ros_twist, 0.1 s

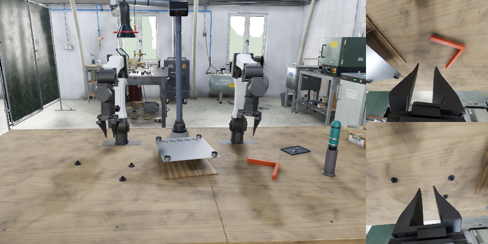R 281 -307 117, 21 -1 -98, -5 100 -2, 30. L 339 278 141, 24 -12 -96, 38 92 -2, 38. Camera 1451 -45 502, -96 4 -27, 4 100 0

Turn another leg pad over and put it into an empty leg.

right_twist: {linear: {x: 0.053, y: -0.197, z: -0.083}, angular: {x: 0.06, y: 0.14, z: -0.48}}
right_gripper: {position: 0.030}
left_twist: {linear: {x: 0.000, y: 0.000, z: 0.000}, angular: {x: 0.00, y: 0.00, z: 0.00}}
left_gripper: {position: 0.038}
